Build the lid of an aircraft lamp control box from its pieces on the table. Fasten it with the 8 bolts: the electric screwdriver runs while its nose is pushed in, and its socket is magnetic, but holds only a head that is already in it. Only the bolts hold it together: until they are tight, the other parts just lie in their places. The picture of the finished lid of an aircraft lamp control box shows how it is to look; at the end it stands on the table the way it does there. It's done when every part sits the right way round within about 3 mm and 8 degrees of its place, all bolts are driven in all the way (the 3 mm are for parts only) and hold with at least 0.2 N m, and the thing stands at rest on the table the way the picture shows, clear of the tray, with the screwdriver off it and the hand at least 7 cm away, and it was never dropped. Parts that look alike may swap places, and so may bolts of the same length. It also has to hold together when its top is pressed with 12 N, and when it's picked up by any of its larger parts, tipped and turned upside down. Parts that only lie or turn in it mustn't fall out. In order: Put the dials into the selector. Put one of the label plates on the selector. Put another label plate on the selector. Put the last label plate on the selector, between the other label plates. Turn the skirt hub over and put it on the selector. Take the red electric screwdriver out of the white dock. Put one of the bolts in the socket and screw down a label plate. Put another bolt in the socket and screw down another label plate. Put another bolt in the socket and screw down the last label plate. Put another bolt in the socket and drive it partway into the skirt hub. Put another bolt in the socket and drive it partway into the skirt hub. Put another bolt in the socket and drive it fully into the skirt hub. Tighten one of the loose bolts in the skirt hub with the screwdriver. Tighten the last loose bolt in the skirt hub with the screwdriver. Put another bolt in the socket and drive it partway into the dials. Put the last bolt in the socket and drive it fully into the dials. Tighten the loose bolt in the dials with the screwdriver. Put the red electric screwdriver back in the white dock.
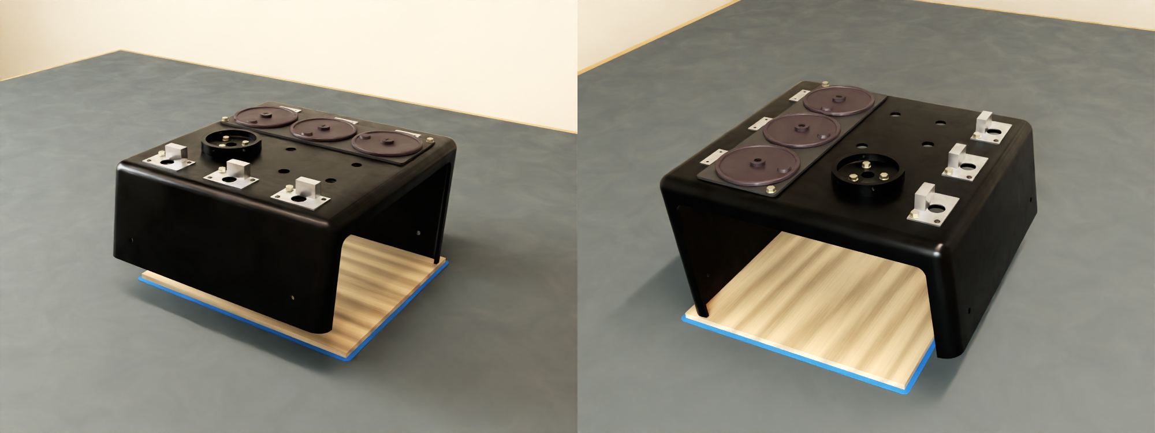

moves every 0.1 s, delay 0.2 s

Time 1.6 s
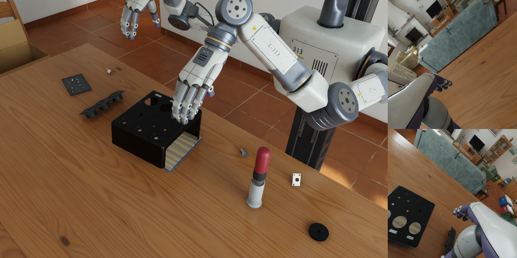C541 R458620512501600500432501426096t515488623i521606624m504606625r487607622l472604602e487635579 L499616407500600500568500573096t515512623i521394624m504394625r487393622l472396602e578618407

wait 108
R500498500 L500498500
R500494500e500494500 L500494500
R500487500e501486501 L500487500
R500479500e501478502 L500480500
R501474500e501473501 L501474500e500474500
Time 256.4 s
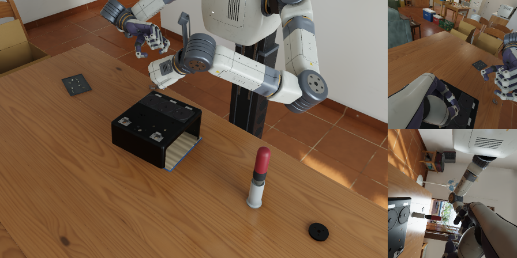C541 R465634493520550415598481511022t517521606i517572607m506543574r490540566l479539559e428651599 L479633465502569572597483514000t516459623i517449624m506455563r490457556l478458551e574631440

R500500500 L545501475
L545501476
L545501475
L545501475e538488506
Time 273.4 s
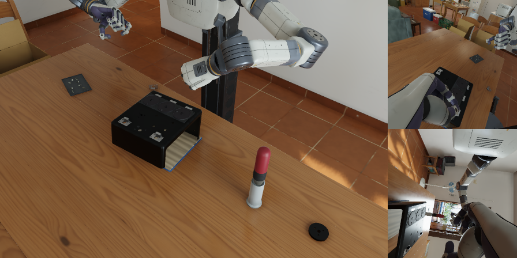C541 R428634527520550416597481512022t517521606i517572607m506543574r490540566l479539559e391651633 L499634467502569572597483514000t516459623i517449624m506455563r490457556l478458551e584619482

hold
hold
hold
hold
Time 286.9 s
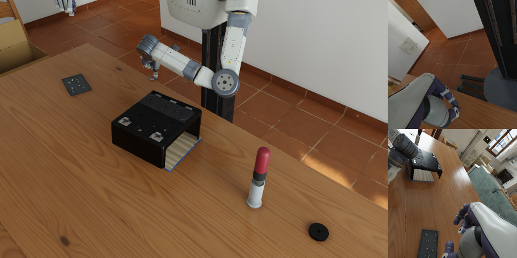C541 R377634579501600500513500401022t517521606i517572607m506543574r490540566l479539559e390606678 L457694560500600503511503401000t516463623i517451624m507455563r490457556l478458551e527665500

Rt502481517i498523516
Rt498471513i500525511
Rt498475505i500520503
Rt499486500
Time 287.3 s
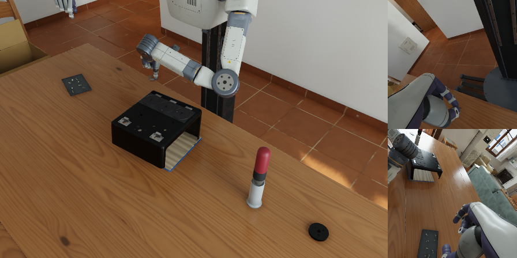C541 R377634579501600500513500401036t518513618i515585621m506543574r490540566l479539559e390606678 L457694560500600503511503401000t516463623i517452624m507455563r490457556l478458551e527665500

Rt499495499i500504499
Rt499498500
hold
hold
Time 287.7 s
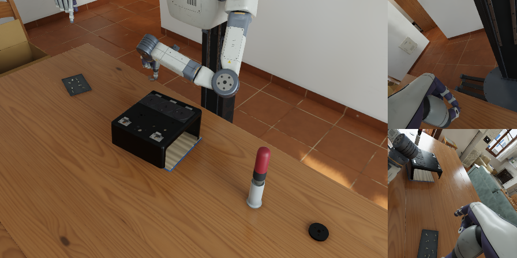C541 R377634579501600500513500401070t516489623i515605624m506543574r490540566l479539559e390606678 L457694560500600503511503401000t516463623i517452624m507455563r490457556l478458551e527665500

hold
Lt502492498
hold
hold
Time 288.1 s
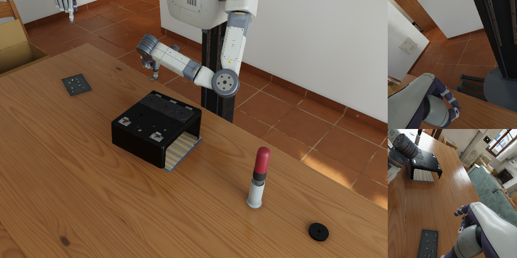C541 R377634579501600500513500401072t515488623i515606623m506543574r490540566l479539559e390606678 L457694560500600503511503401000t516463623i517452624m507455563r490457556l478458551e527665500

Li501508497
hold
hold
Li502509496
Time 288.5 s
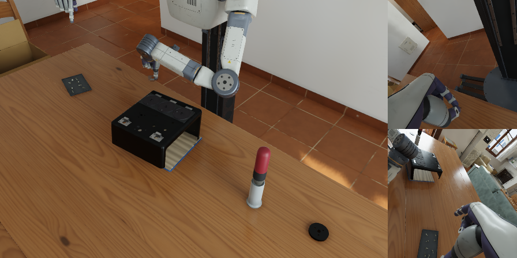C541 R377634579501600500513500401072t515488623i515606623m506543574r490540566l479539559e390606678 L457694560500600503511503401000t516463623i517451624m507455563r490457556l478458551e527665500

Lt501491497
hold
hold
hold
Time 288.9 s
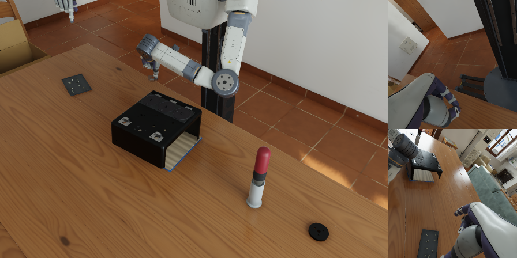C541 R377634579501600500513500401072t515488623i515606623m506543574r490540566l479539559e390606678 L457694560500600503511503401000t516463624i518452624m507455563r490457556l478458551e527665500

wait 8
Lt502491497
hold
hold
hold
hold
